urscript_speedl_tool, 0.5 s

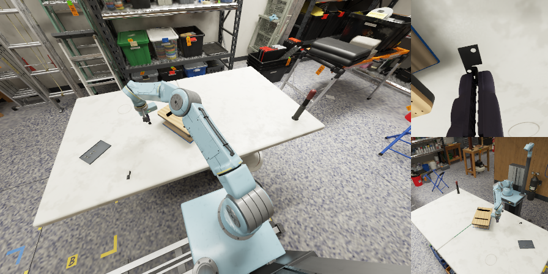R -350 577 591, -2 100 1, -78 0 -62, 4. Base. Camera 709, 0 78 62, 100 0 0

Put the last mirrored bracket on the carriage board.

speedl(in_tool([-0.052, -0.172, -0.019, 0.01, -0.01, -0.36]), a=5)
rq_move(255)
set_base([0.000, 0.000, 0.000])
